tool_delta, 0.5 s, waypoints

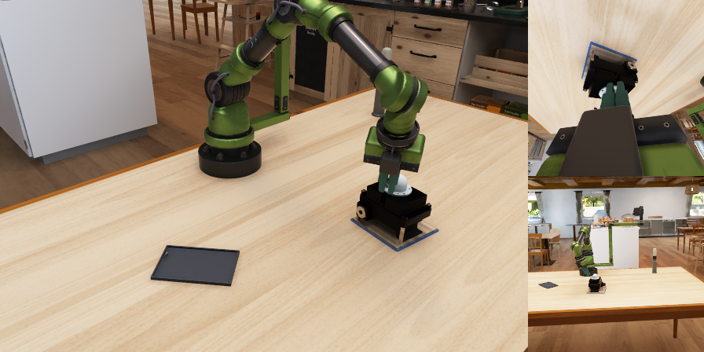R 238 423 745, 10 93 35, -93 -4 36, 6. Camera 553, 0 48 88, 100 0 0

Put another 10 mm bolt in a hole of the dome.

R489479512505495492498
